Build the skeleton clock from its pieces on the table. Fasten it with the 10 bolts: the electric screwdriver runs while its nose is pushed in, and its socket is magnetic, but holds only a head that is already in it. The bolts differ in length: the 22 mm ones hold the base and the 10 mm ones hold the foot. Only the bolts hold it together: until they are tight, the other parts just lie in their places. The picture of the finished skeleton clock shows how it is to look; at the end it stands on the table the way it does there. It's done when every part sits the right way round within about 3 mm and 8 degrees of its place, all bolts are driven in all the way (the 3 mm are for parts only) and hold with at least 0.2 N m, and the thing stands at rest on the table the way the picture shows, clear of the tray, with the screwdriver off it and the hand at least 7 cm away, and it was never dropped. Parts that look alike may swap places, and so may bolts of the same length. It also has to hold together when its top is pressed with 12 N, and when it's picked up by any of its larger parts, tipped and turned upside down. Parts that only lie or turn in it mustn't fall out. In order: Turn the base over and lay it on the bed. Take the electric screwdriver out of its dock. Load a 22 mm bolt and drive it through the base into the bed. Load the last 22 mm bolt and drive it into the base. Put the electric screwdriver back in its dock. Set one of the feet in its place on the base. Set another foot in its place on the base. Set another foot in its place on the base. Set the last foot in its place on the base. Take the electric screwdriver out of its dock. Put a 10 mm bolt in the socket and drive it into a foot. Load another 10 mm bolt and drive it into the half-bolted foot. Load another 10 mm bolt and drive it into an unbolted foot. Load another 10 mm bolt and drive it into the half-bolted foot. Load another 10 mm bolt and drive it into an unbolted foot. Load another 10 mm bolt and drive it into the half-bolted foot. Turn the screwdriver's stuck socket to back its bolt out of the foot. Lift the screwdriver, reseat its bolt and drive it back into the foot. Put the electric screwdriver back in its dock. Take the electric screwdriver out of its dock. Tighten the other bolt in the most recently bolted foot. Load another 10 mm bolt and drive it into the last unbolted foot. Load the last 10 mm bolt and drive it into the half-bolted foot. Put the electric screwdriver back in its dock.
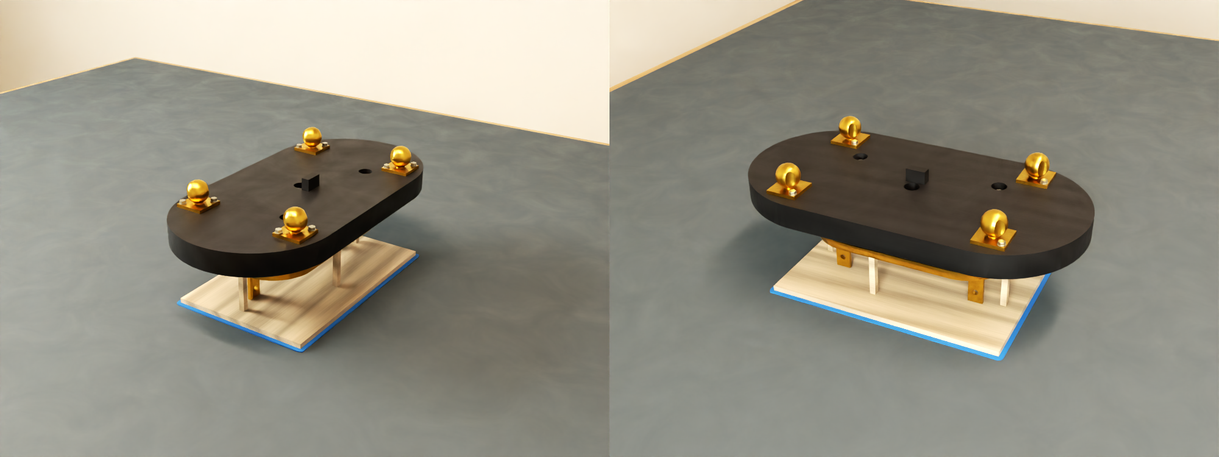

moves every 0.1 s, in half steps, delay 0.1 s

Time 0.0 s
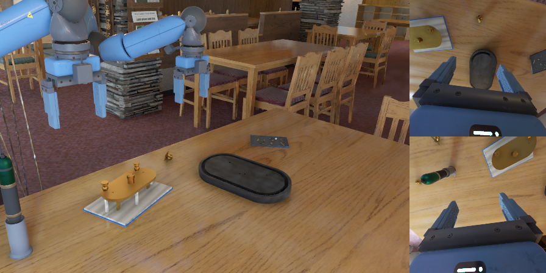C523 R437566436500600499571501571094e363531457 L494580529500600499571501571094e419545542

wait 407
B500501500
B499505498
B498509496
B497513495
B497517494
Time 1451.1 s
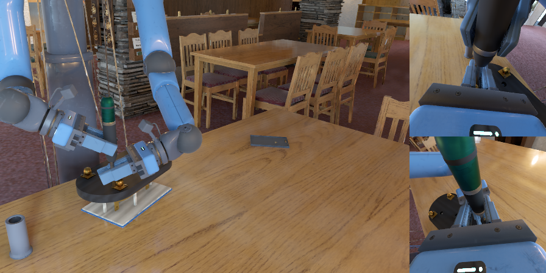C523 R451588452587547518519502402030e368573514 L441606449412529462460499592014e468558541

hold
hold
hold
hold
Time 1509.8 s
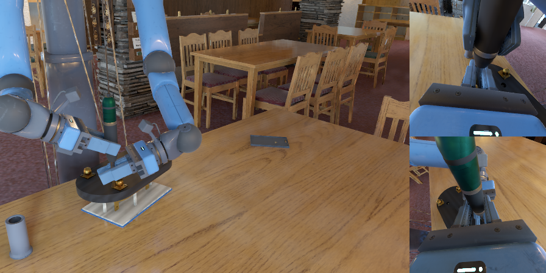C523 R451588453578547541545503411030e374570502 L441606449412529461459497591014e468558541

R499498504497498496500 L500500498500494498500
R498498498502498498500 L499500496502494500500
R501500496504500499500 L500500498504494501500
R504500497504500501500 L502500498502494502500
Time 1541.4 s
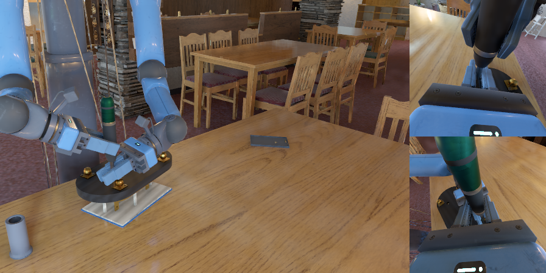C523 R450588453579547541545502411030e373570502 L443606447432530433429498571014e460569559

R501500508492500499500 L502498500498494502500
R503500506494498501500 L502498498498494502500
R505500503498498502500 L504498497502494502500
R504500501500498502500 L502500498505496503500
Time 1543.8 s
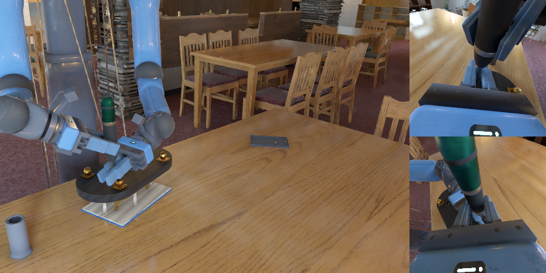C523 R450588453578546541545502411030e374570502 L444606446450529419415498552014e456572569

R501500508492500499500 L502498502498494502500
R503502506494500501500 L504498499500494502500
R502502502498498502500 L502500500503494504500
R502502500500498502500 L502500500
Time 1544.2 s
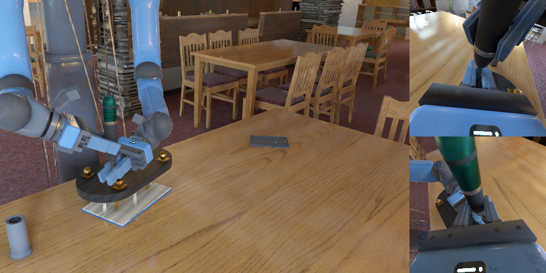C523 R451588453578548540545502411030e373570503 L445606446453528416412497548014e455572571

R500502498502500502500 L502500500504496501500
R499500496504500499500 L502500500504494501500
R497500496 L502500500502494502500
R498500498500500498500 L500500500500494500500
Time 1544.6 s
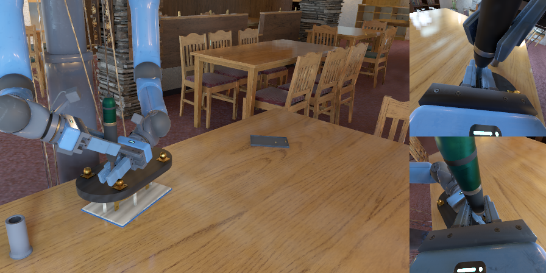C523 R451588452578547542545504411030e374569501 L445606445456530415411496545014e455572571

R496500501499500496500 L502498500500494500500
R498500500500500498500
hold
hold
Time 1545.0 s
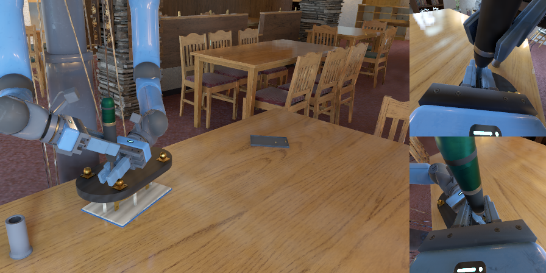C523 R451588452578546542545504411030e374569501 L445606445459530414409497542014e454572572

hold
hold
hold
hold
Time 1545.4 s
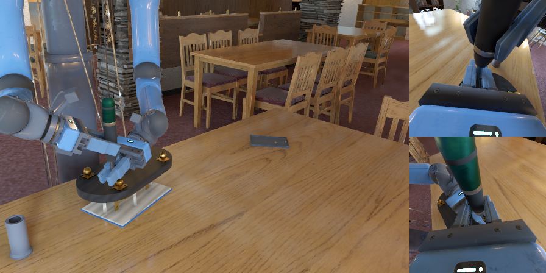C523 R451588452578546542545504411030e374569501 L445606445459530414409497542014e454572572

hold
hold
L500498502500500502514
L500498502500500502505
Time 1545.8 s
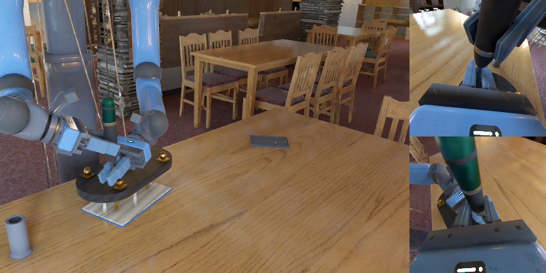C523 R451588452578546542545504411030e374569501 L445606445459530414409497542014e454572572

hold
hold
hold
L500500502
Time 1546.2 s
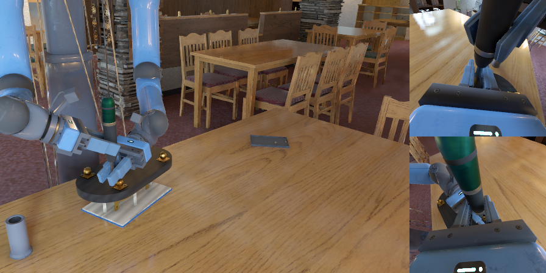C523 R451588452578546542545504411030e374569501 L445606445459530414409496542019e454572572

hold
hold
L498500500500506500500
L494500501500518500500
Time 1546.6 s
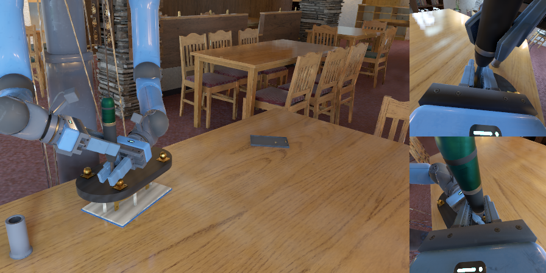C523 R451588452578546542545504411030e374569501 L445606445458530414410496543019e454573572

L492500503500528500500
L492500503500532500500
L493500505500532500500
L493500505500532500500
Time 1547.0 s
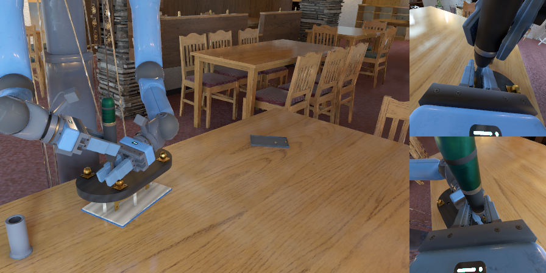C523 R451588452578546542545504411030e374570501 L444606446441530425420496560019e457571566

L493500505500532500500
L493500507500532500500
L493500509502532500500
L493500507502534500500
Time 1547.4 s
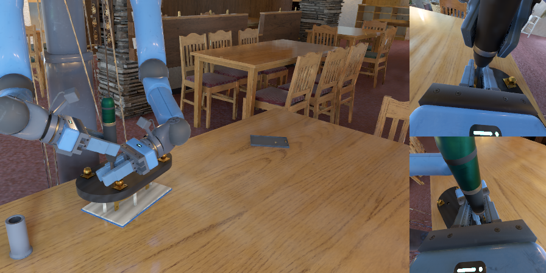C523 R451588452578546542545504411030e374569501 L442606447425529441437496578019e462567556

L495500507500534500500
L497498509500532500500
L499498508500526498500
L499498504
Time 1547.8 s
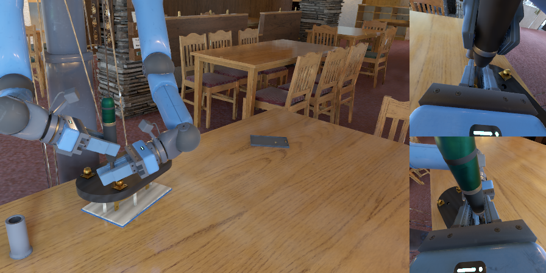C523 R451588452578546542545504411030e374569501 L441606449413529460457497590019e467560543

hold
hold
R500498500 L500500500500500500481
hold
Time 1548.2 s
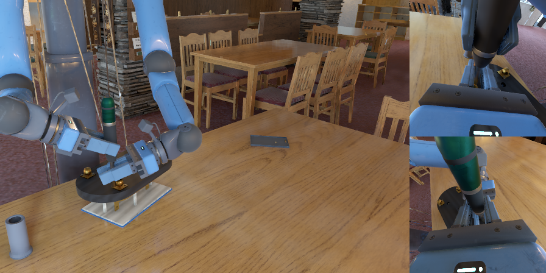C523 R451588452578546542545504411030e374569501 L441606449412530463460497592019e468558540

hold
hold
L498498500500500500500
hold
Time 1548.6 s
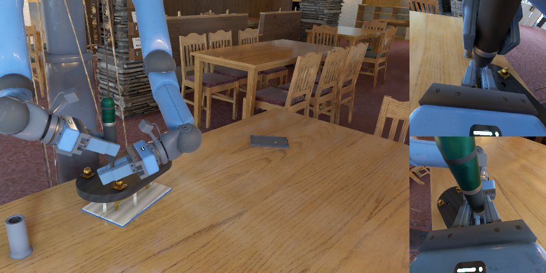C523 R451588452578546542545504411030e374569501 L441606449412530463460496592014e468558540

hold
hold
hold
hold
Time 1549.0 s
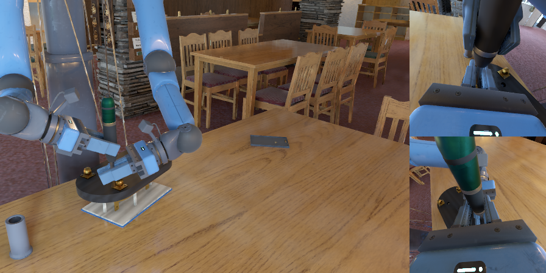C523 R451588452578546542545504411030e374569501 L441606449412530463460496592014e468558540

hold
hold
hold
hold
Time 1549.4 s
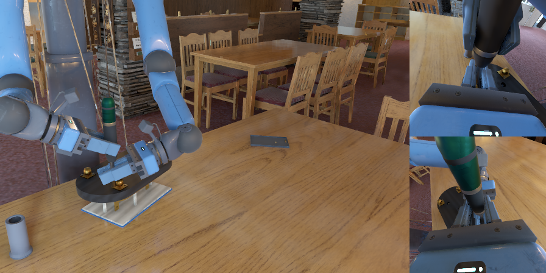C523 R451588452578546542545504411030e374569501 L441606449412530463460496592014e468558540

hold
hold
hold
hold
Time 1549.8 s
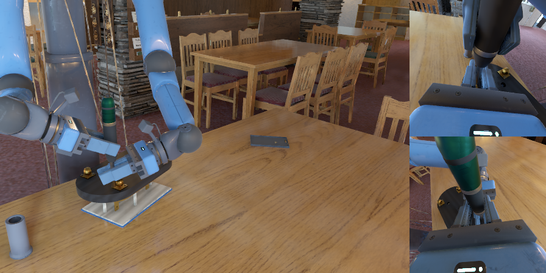C523 R451588452578546542545504411030e374569501 L441606449412530463460496592014e468558540

R500498500498500500500 L500498500
R502500500498500502500 L500498500498498500500
R504500501497500505500 L500498498498494502500
R505500503493500505500 L500498498496494503500
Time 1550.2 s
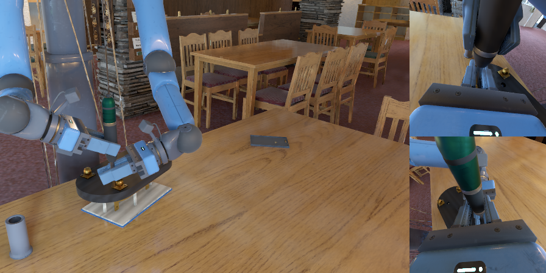C523 R451588452578547542546504411030e374569501 L441606449412529462459496591014e468558540

R503500504494500501500 L500498500496494501500
R498498502495500497500 L500498498497494496500
R494498501497500492500 L500500498499496494500
R492498501497500492500 L500500500499494496500
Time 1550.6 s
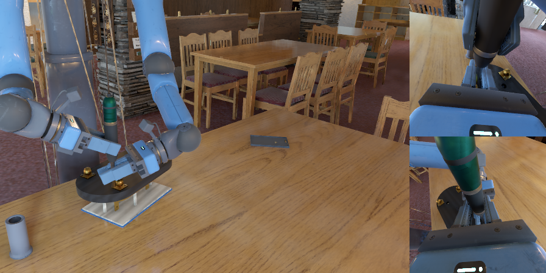C523 R451588453578548541545503411030e374570502 L441606449414529458456497590014e467560543

R494498501497500494500 L500500498500494498500
R496498501499500494500 L502500500500494500500
R498498500500500498500 L502500500500494500500
R502498500500500500500 L502498500500494502500
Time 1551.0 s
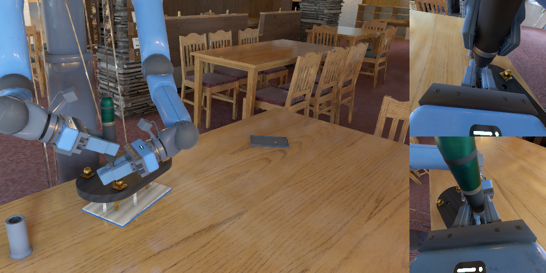C523 R450588453579546541545502411030e373570502 L441606449416531455452498588014e466562546

R504500501499500504500 L502498500501494504500
R507500503497500507500 L502496500499496504500
L502496500498496502500
R503500504496500503500 L500496498498494500500
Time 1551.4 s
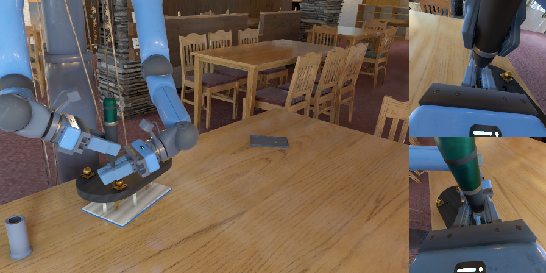C523 R451588453577549541545504411030e374570502 L442606448417528452449496586014e466563547

R501500504496498499500 L500498498498494498500
R497498505495498497500 L500498498497494496500
R494498503497500492500 L500498498499494496500
R494498501499500492500 L500500498499494496500
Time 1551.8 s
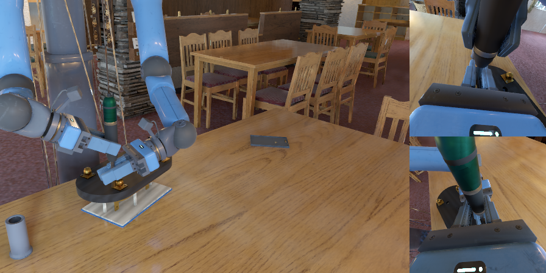C523 R451588453578548541545502411030e374570502 L442606448420529448445498584014e464564550

R496498501499500492500 L500500498500496498500
R498498500499500494500 L500500498500496500500
R502498500502498498500 L502500498500494502500
R504498499500498500500 L502500498501494504500
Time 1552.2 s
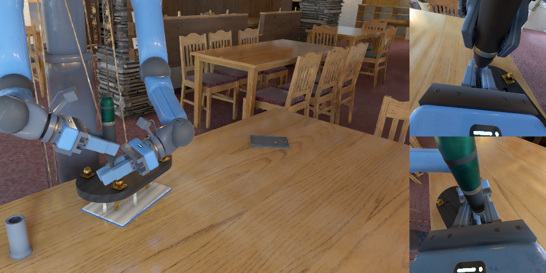C523 R450588453579546541545502411030e373570502 L442606448422530445442498582014e463565552

R506500501498500502500 L502498498501494504500
R507500503499500504500 L502498498499494504500
R505500503497500505500 L502498498498494502500
R503500506 L502500498498494500500
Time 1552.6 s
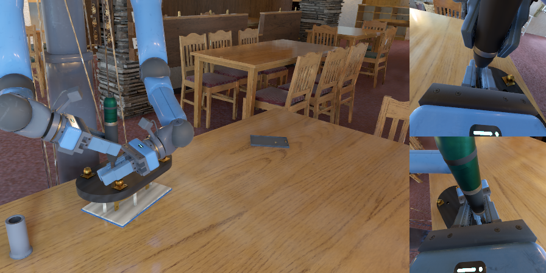C523 R451588453577549541545504411030e374569501 L442606448423528442439496579014e463566553

R501498504496500499500 L500500498498494498500
R497498505497500494500 L500500498499494496500
R494498503497500492500 L500500498499494496500
R494498503499498492500 L500500498499494496500
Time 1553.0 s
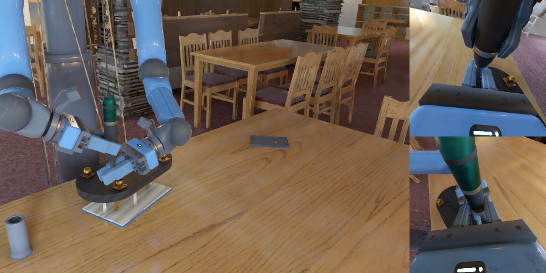C523 R451588453578548540545502411030e374570502 L442606447426529439436497576014e462567556

R496498501499498492500
R498498500501500494500 L500500498502496500500
R500498500502500498500 L502500498502494502500
R504498501500500500500 L502500500501494504500
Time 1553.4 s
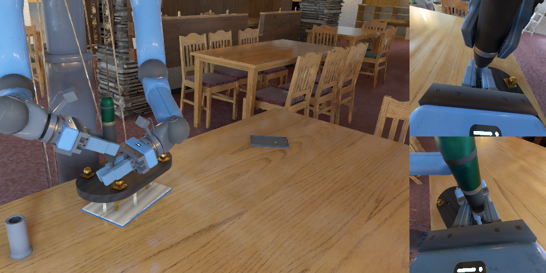C523 R450588453579546541545502411030e373570502 L442606447429531437433498574014e461568557

R506498501498500502500 L502498500499494504500
R506498501499500504500 L502498500499494504500
R507498503497500505500 L502498500499494504500
R503498504 L502498500498494500500
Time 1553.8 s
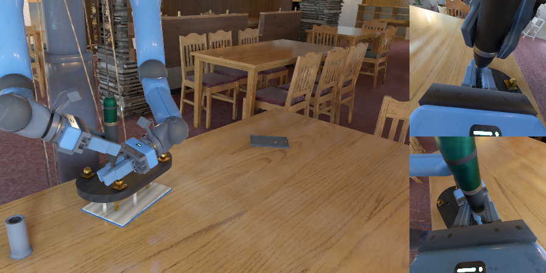C523 R451588453577549541545504411030e374570501 L443606447431528434430496571014e460568559

R499498504496500499500
R497498505495498495500 L500500500499496496500
R494498503497498492500 L500500498499494496500
R494498501499500492500 L500500498501494496500
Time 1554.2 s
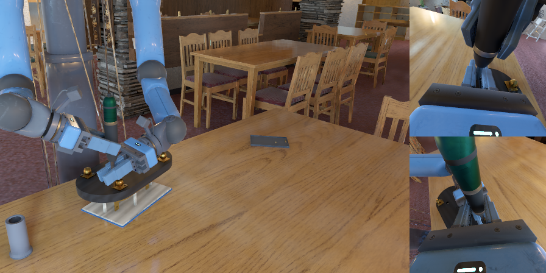C523 R451588453578548541545502411030e374570502 L443606447434529431427497569014e460569561

R494498501499500492500 L500500498502494498500
R496498501499498494500 L502500498500494500500
R500498500500498498500 L502500498500494502500
R504500499500500500500 L502500498501494504500
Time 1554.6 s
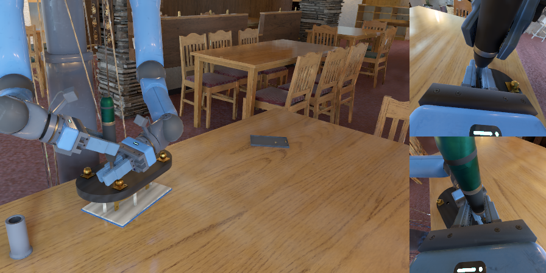C523 R450588453579546541545502411030e373570502 L443606446437530428424498565014e458570563

R506500501498500502500 L502500498501494504500
R506500501497500505500 L502498500499496504500
R507500503497500505500 L502498500499496504500
R505498503496500503500 L502498498500494502500
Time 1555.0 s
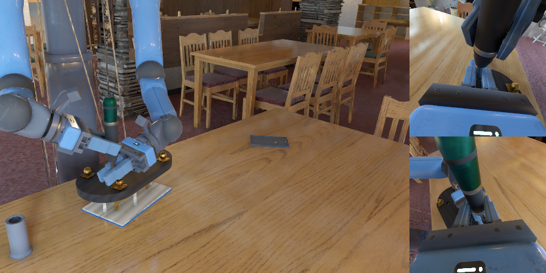C523 R451588453577548541545504411030e374570501 L444606446439528426422496563014e458570564

R501498504496500499500 L500498498500494500500
R497498505495500495500 L500498498499496496500
R494498503497500492500 L500500498499496496500
R492498503498498490500 L500500498501494496500
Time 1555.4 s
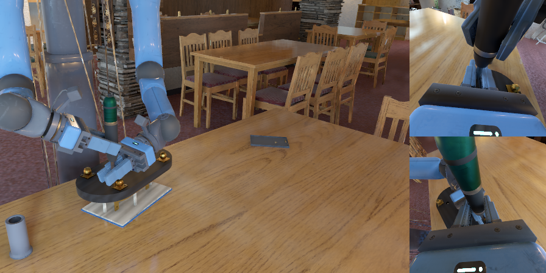C523 R451588453578548540545502411030e374570502 L444606446442528424420497560014e457571566

R494498501499498492500 L502500498502494498500
L502500498500494500500
R498500500500500498500 L504498499500494502500
R502500500500500500500 L504500499501494504500
